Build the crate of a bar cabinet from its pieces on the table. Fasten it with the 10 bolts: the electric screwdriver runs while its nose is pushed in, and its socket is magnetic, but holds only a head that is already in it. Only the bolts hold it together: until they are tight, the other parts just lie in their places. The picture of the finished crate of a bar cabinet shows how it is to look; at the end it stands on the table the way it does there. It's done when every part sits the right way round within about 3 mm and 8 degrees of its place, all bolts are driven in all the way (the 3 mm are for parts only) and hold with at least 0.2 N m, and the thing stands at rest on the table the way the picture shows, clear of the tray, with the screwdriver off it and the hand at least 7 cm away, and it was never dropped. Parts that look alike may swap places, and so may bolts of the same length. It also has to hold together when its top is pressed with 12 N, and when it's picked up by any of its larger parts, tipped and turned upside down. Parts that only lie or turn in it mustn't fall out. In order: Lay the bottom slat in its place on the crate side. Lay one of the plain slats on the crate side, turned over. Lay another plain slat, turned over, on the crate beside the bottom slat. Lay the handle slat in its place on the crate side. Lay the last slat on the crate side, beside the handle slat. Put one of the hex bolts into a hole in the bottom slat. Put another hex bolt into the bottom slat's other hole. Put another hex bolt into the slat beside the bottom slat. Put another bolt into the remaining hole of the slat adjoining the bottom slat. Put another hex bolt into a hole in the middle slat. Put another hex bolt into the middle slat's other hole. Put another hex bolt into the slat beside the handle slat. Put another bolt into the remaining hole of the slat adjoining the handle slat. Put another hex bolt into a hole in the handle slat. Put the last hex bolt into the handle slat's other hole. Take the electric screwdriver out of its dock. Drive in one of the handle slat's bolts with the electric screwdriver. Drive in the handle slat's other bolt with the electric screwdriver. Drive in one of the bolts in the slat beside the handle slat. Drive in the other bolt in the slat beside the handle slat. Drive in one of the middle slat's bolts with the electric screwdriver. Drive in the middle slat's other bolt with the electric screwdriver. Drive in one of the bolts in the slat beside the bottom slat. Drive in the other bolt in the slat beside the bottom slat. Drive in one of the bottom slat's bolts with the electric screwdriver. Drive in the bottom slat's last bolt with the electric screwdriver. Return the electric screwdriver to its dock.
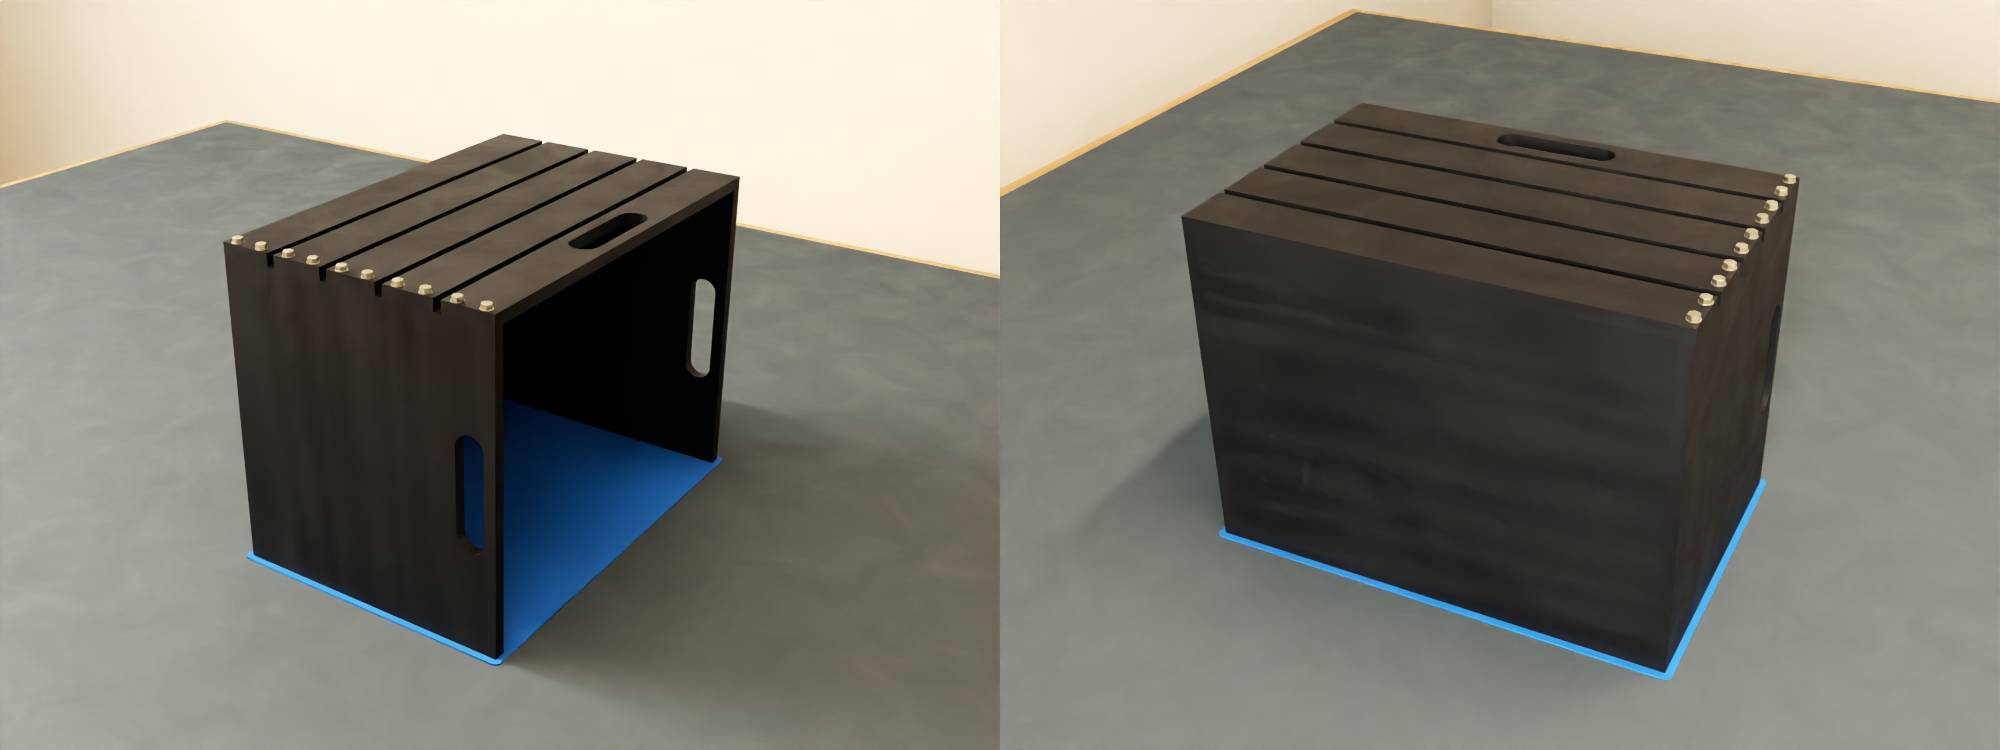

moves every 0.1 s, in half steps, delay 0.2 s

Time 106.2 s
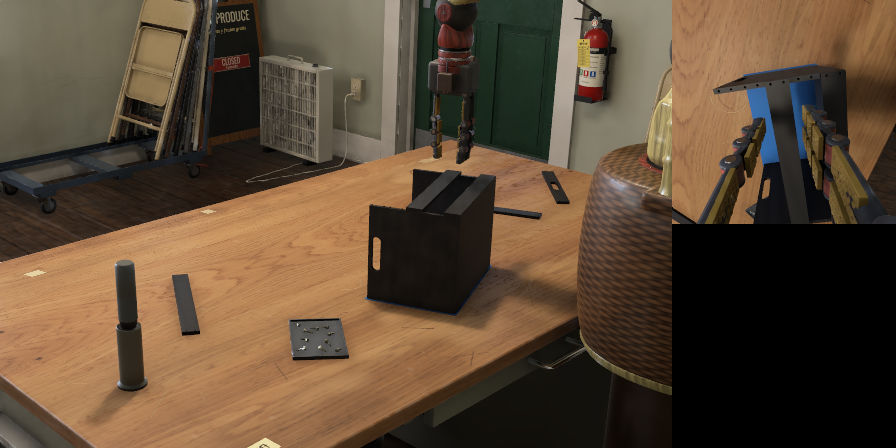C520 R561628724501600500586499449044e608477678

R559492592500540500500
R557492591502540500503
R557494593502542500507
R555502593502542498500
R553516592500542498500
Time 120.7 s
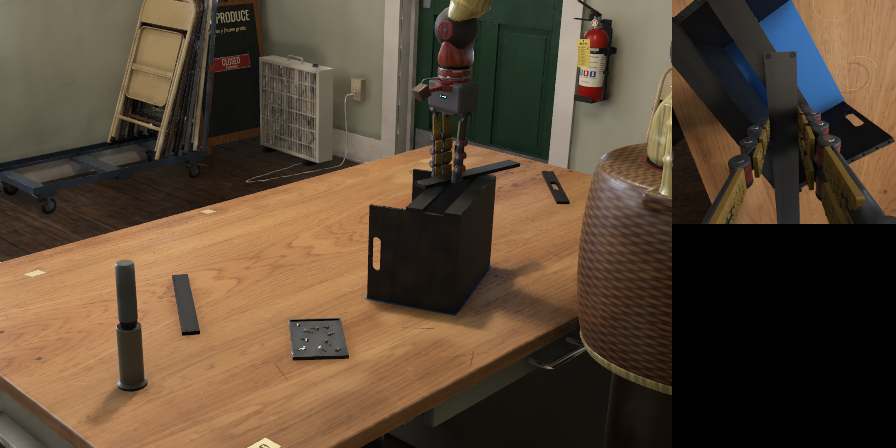C520 R558634706500600500439500579030e604477671

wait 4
R504500499
R504502499
R504506499
R502506500502500500500
R504508499
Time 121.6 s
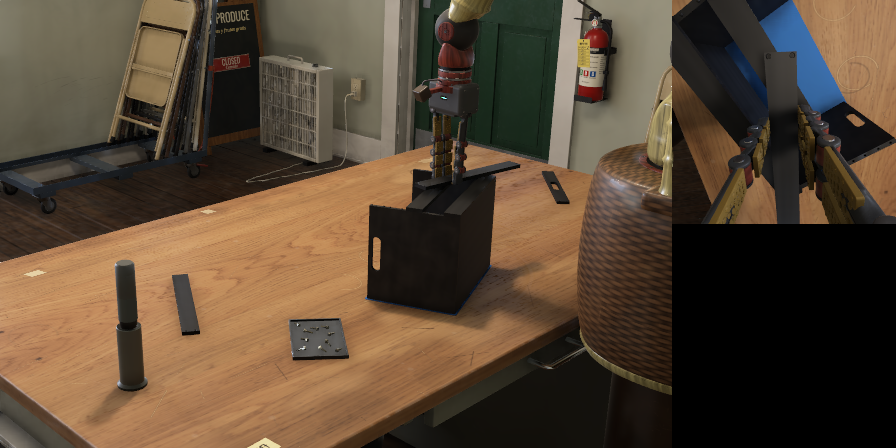C520 R558635706500600500439500579030e604478671

R504506499
R504506499
R502506500
R504496501
hold
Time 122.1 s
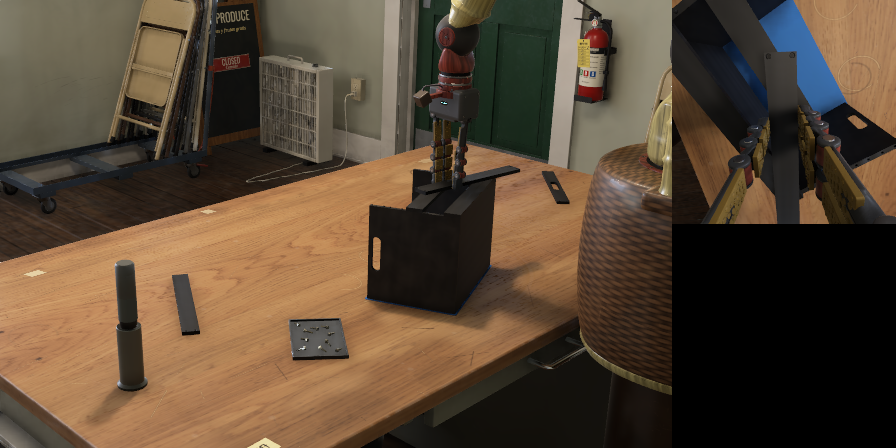C520 R558637706500600501439500579030e603479672

hold
hold
hold
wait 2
R502496500500500500515
R502496500500500500509
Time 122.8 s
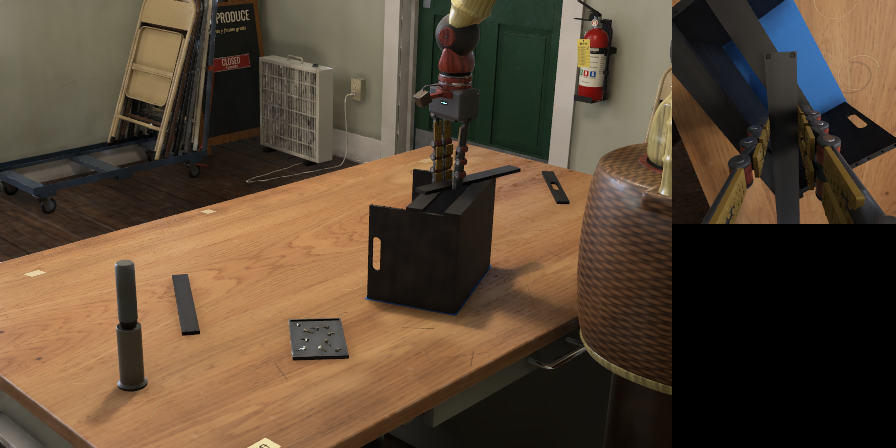C520 R558637706500600501439500579030e603479672

hold
hold
hold
hold
R504488501
R504470501
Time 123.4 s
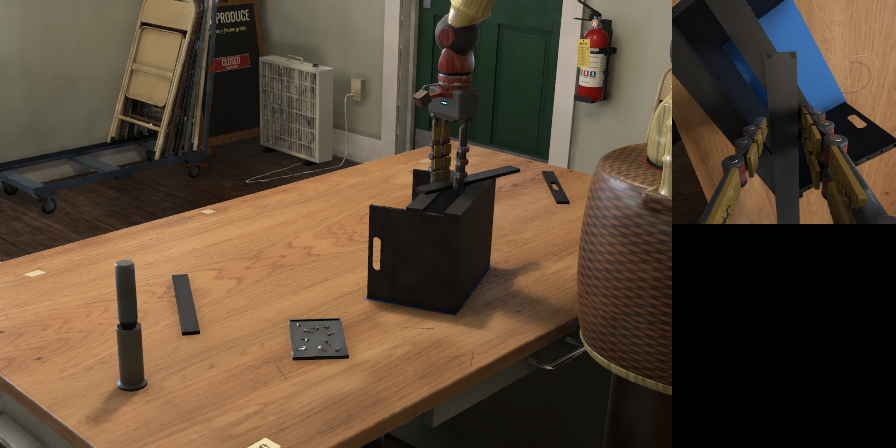C520 R558637706500600501439500579040e603479672

R509454504495508505500
R524450512485520513500
R539458525474532523500
R551474536467542529500
R556490542462548530500
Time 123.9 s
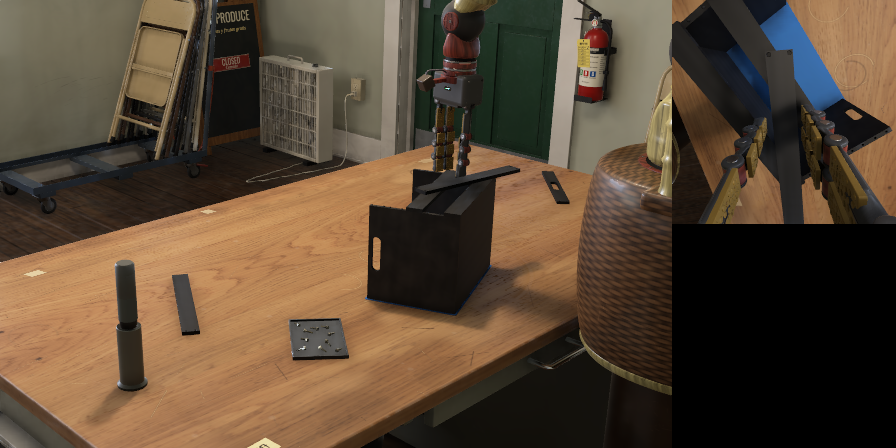C520 R560629707496600496445501583040e609474671

R558494544458548529500
R556494542455546527500
R555494539451544524500
R555498539448540521500
R557502540444538520500
